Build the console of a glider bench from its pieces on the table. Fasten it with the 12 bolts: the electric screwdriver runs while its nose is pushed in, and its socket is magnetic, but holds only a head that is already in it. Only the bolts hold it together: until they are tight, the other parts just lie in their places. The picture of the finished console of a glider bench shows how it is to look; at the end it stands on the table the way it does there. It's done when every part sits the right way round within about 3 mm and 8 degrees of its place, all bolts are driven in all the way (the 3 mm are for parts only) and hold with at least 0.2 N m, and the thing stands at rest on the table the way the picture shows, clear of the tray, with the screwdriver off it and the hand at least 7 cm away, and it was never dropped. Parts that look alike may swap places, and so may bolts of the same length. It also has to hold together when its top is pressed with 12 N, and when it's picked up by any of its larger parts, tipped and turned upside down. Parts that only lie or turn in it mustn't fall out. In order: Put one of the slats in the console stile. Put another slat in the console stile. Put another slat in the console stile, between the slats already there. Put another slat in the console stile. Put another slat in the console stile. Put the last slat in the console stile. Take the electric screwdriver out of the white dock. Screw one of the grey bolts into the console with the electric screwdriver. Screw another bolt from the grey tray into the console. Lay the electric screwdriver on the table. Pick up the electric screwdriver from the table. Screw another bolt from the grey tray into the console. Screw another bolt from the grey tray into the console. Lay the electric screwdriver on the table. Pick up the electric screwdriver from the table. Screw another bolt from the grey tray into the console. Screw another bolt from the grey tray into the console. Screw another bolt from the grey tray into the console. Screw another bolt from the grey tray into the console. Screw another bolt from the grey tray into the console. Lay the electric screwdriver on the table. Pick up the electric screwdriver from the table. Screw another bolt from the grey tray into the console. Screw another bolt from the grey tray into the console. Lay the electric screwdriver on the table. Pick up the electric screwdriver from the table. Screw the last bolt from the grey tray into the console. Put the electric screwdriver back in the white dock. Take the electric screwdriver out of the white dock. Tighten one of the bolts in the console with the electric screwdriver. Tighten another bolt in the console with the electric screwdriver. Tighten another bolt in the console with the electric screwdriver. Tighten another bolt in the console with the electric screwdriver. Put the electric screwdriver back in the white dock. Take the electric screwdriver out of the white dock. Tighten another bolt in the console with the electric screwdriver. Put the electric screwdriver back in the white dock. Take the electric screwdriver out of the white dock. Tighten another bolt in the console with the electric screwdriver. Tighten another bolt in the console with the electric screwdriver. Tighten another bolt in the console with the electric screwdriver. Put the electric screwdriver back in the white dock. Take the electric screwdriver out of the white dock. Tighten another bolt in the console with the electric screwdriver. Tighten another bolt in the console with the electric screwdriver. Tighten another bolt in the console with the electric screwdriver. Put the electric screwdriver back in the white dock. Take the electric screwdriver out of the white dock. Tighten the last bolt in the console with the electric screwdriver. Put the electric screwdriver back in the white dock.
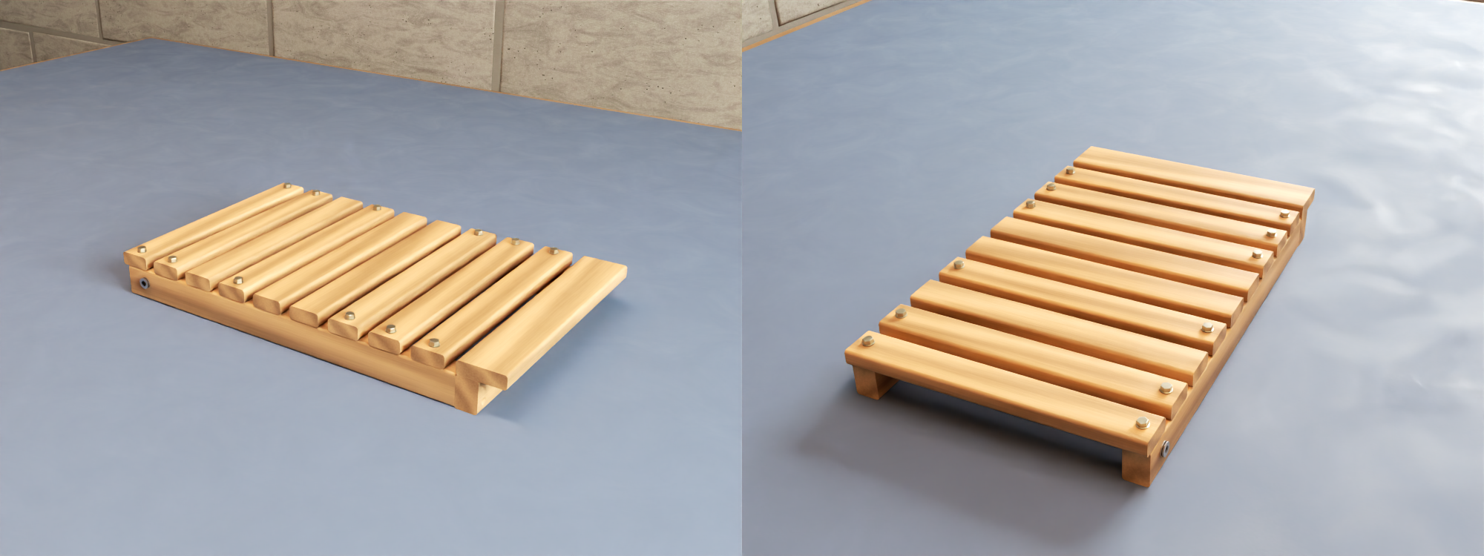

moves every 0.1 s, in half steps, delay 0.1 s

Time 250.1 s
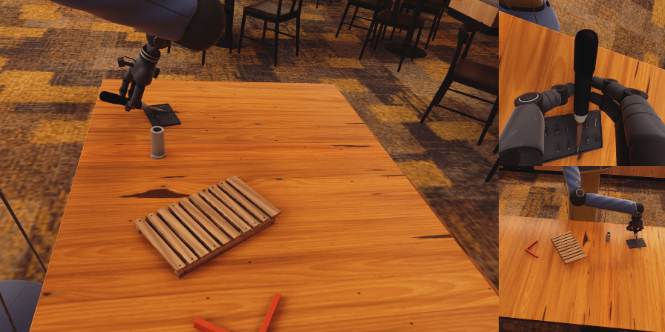C536 R415661552458590504468481593022t500478675i515522677m485522677e479556448

R473488494487494495500e486466549
R483490496489496494500
R493494499492498497500
R497496499
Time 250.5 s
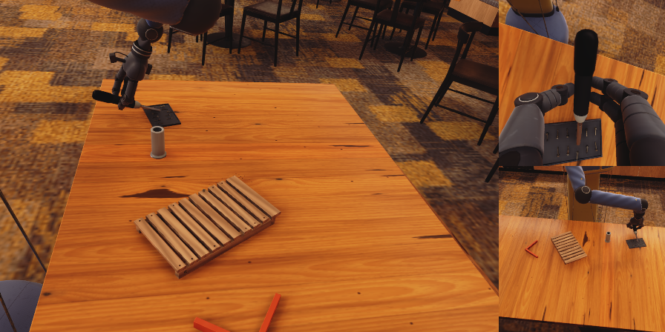C536 R411659551461592496465489593022t500478675i515522677m485522677e476551456

hold
hold
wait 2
R498496501
hold
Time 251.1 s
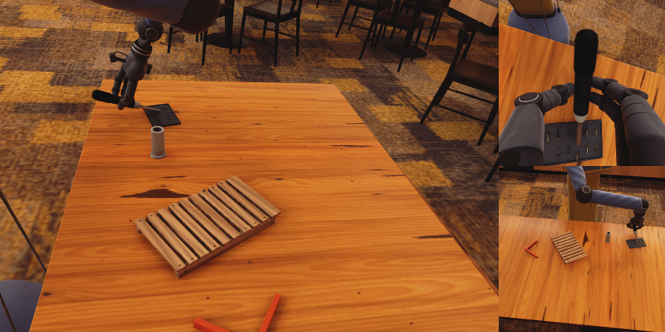C536 R411659551461592495464489593022t500478675i515522677m485522677e476551456

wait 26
Re500492504
R507494506e504476509
R518494512500502500500e506462515
R523498514
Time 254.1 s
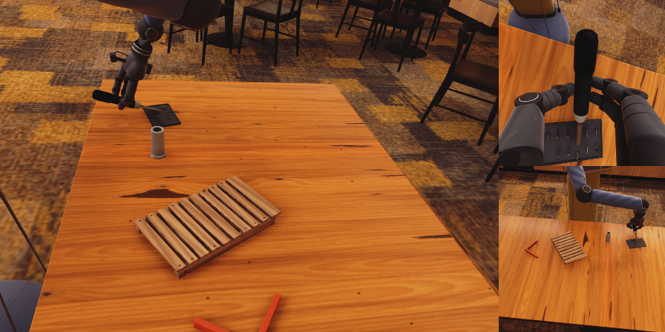C536 R412659551461592495464489593022t500478675i515522677m485522677e477548457

R520504511
R509506505
R501500502
hold
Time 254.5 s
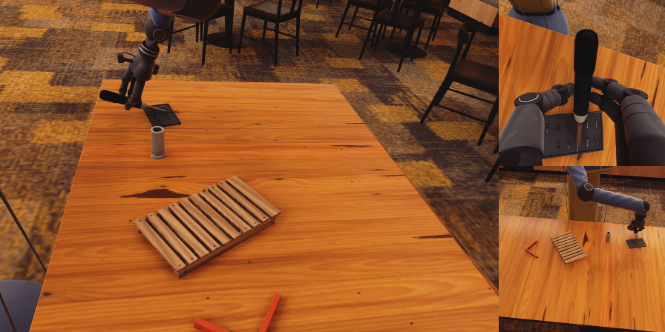C536 R416661554460592496465489593022t500478675i515522677m485522677e477546459

hold
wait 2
R500496500
R501496502
R502498504
